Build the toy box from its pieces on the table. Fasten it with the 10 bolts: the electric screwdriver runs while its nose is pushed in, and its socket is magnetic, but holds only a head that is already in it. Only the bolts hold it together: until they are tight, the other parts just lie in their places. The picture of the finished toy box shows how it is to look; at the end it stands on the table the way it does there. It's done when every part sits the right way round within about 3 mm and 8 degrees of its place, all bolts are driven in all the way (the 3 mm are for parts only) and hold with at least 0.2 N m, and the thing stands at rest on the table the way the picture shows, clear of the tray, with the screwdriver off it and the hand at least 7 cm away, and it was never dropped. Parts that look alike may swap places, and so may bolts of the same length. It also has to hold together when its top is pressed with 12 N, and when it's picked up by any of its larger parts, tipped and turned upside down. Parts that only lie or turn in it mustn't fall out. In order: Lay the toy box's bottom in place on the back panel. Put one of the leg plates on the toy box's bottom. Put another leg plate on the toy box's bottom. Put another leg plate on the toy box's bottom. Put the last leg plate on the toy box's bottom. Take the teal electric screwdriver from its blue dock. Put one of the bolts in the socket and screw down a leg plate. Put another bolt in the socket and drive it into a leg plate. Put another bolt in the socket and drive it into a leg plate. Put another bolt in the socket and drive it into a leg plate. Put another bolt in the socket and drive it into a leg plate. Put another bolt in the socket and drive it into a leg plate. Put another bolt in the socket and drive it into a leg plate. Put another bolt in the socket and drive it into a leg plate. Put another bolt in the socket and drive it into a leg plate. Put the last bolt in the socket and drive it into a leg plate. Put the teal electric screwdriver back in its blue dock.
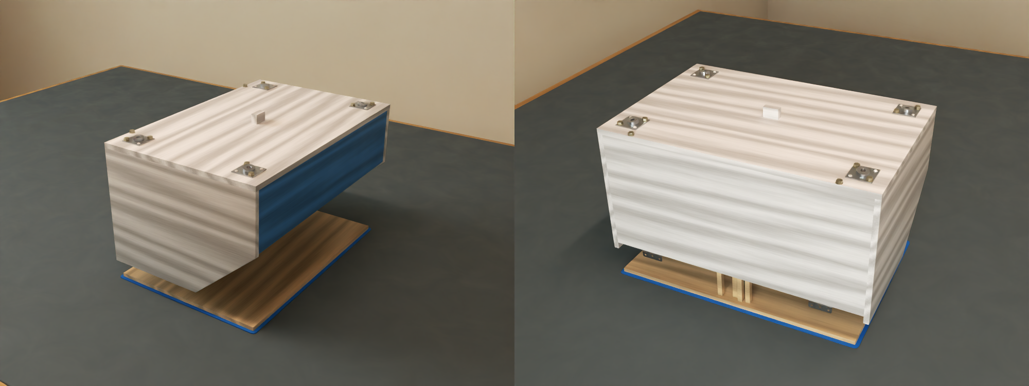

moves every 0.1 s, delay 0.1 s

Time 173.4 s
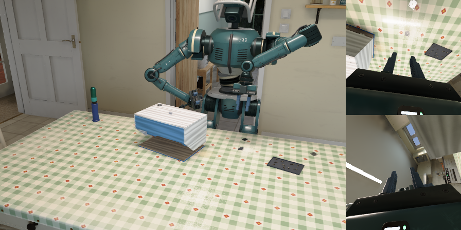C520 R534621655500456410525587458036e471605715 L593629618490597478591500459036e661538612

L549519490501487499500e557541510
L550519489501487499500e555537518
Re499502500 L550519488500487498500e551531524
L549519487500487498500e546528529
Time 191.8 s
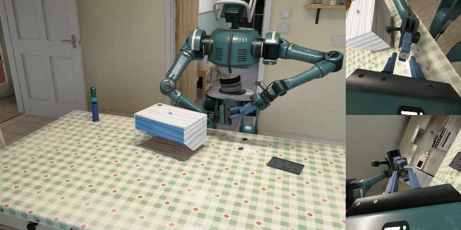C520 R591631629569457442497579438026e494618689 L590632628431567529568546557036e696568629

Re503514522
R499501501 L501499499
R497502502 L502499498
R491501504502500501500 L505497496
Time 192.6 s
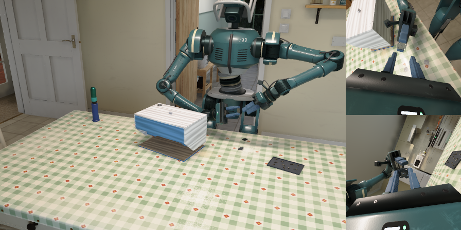C520 R583629631572466439492583445026e483614700 L594631627433568528569544558036e698566631

R464473498516499512500 L509521508503498488500
R463471497517499513500 L506528514503497484500
R462472497517499513500 L504533518503496482500
R462475497517499513500 L503534520502495481500
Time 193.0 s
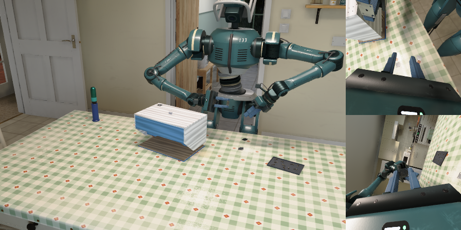C520 R567617629576495435477591466026e467597709 L597641631446579529574527562036e693567626

R461479498517500513500 L503534519502495482500
R461485498517501513500 L503531516501495485500
R463490498516501512500e487460511 L503528513501496487500e475507485
R462493498515501512500 L502526511501496488500
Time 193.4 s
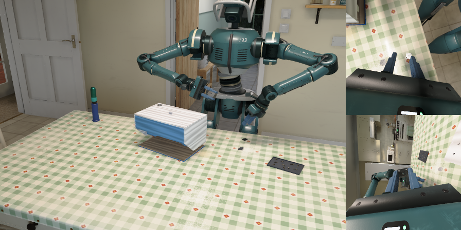C520 R550609629573526437459591490026e459579717 L598656639465589528573508568036e682570618

R458496498516501512500 L501526509500497490500
R454500498517502513500 L501526509500497492500
R451505499517502513500 L501525507500498494500
R448509499517502514500 L501523505500499495500
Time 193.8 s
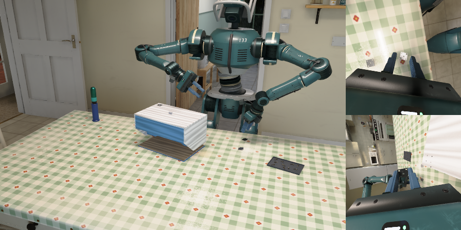C520 R532608628564553445443581512026e457570721 L598667643476593528571497571036e673576615

R446511499517503514500 L501520503
R446510499517503515500 L501515501
R447510500516503515500 L500510501
R446510500516504515500 L500505500
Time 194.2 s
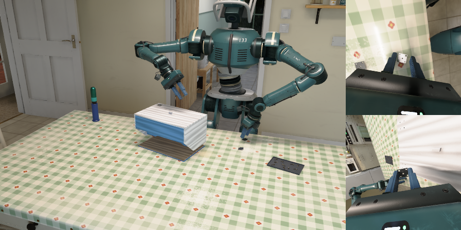C520 R509612627549577459429562533026e457567720 L599675644479594527570495571036e671580615

R445511499516504516500e501492484 L500502500
R445511499516504516500
R446511498515505516500
R449513499515505515500
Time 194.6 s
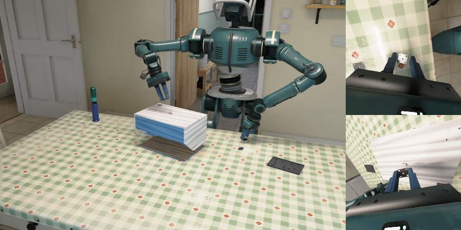C520 R486616627528593477421536549026e458564713 L599676644479594527570495571036e670579615

R454513499513504514500
R461515500511503513500
R467517499508502511500
R475519499506502508500
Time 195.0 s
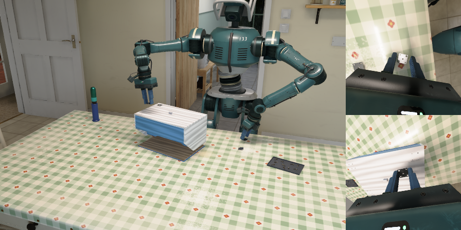C520 R468621627509599493419511558026e459565705 L599676644479594527570495571036e670579615

R482520500505502506500
R490518501503501504500
R496514501
R499508500
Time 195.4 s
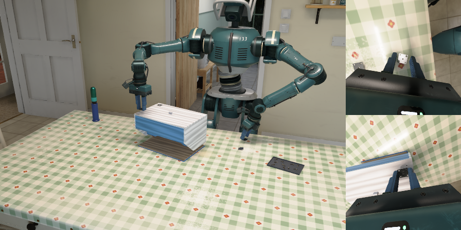C520 R461629627502600499420502560026e460567702 L599676644479594527570495571036e670579615

hold
hold
hold
R500500500
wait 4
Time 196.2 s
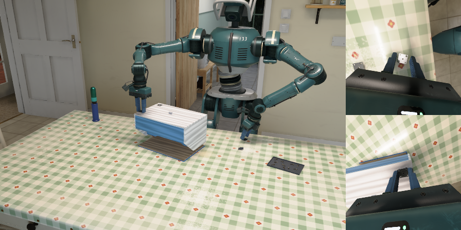C520 R461630627502600499420502560026e460567702 L599676644479594527570495571036e670579615

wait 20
R500501500
R500503500
R500505500
R501505500
R501504500
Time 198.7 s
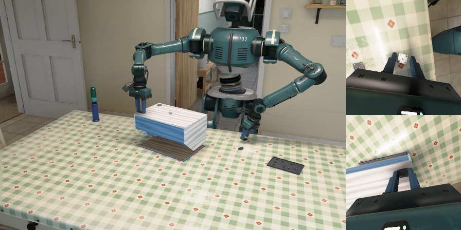C520 R461632627502600499420502560026e460568702 L599676644479594527570495571036e670579615

R500503500
R500503500
R499504500
R500500500
hold
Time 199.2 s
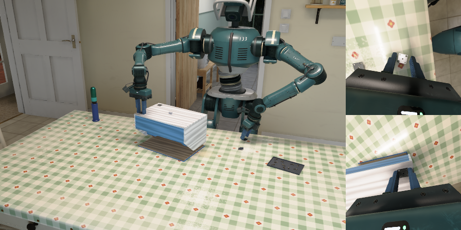C520 R461632627501600499420502560026e460568702 L599676644479594527570495571036e670579615

hold
hold
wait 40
R499499500
R499497500
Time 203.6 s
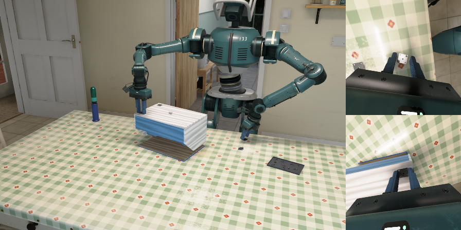C520 R461632627502600499420502560026e460568702 L599676644479594527570495571036e670579615

hold
R500501500
R500503500
R500504500
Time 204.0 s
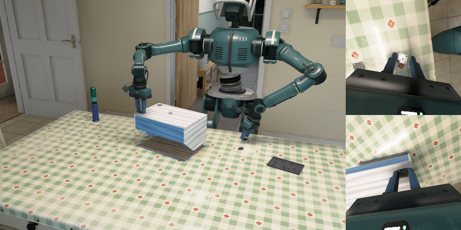C520 R461632627502600499420502560026e460568702 L599676644479594527570495571036e670579615

R500503500
R500500500
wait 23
R500500500500500500508
hold
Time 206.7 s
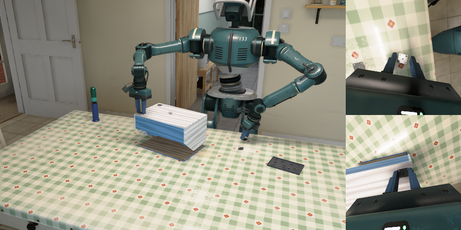C520 R461632627502600499420502560026e460568702 L599676644479594527570495571036e670579615

hold
hold
hold
hold
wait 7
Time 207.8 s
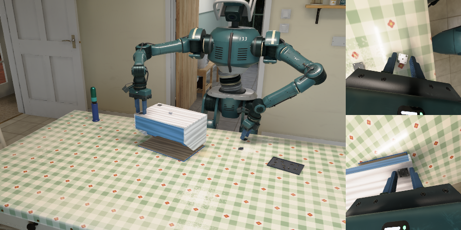C520 R461632627502600499420502560034e460568702 L599676644479594527570495571036e670579615

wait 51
L500501500
L500502500
L500504500
L500506501
L500506500
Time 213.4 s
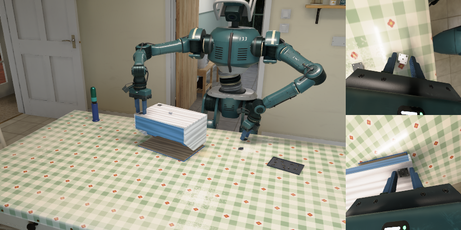C520 R461632627502600499420502560034e460568702 L599677644479594527570495571036e669580615

L500504499
L500502499
L500502499500500500495
hold
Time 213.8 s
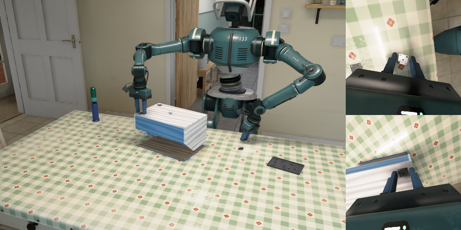C520 R461632627502600499420502560034e460568702 L599678643479594527570495571032e669581615

L501502500500500499495
hold
L502501501500500499495
hold
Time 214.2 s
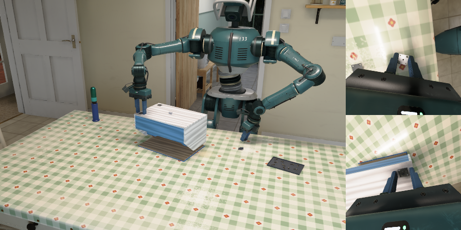C520 R461632627502600499420502560034e460568702 L598678643479594527570495571025e669581615

L501501501501500500495
hold
hold
hold
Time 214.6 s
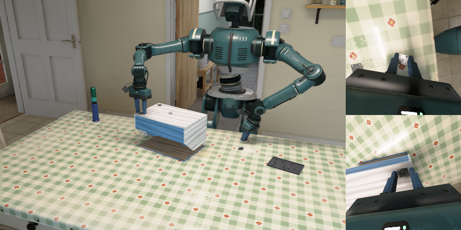C520 R461632627502600499420502560034e460568702 L599678643479594527570495571025e669581615

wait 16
R500499500
R500496500 L501498501
R500491500 L501492501
R502483500500500499500 L498482499500499501500
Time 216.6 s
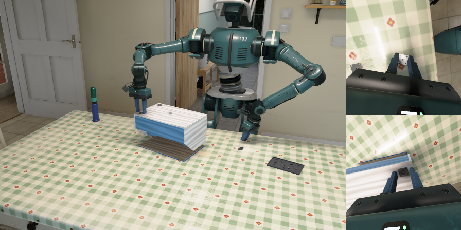C520 R461631627502600499420502560034e460567702 L599677644479594528570495571025e670580615

R507477500499499497505 L495474497501498503500
R516475497497498493500 L491467495504497508500
R527477495495497487500 L487463492506496513500
R539479493492497481497 L482460487509494518500
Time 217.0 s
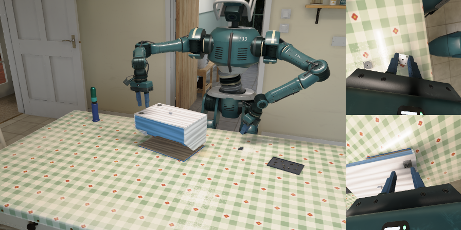C520 R468620626512599495419513557039e459565704 L595663641468590531567499574025e677574617

R548481492490496477500 L477457483511493523500
R553482490489495475500 L473455480512492526500
R555482488488495473500 L472455478513491528500
R555482487488496473500 L472453477514491528500
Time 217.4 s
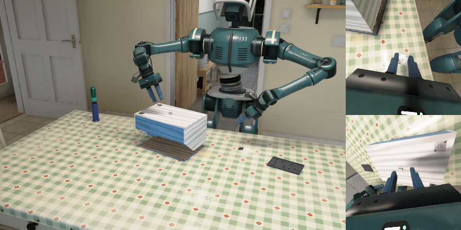C520 R489612622547587482427549547036e459568706 L585644633435566539557508582025e687575623

R554481488487496473500 L473452477514491528500
R554481489486496473500 L474452477514492528500
R553480489486496473500e503516500 L475452476515492528500
R552478489486497473500 L475452477515493529500
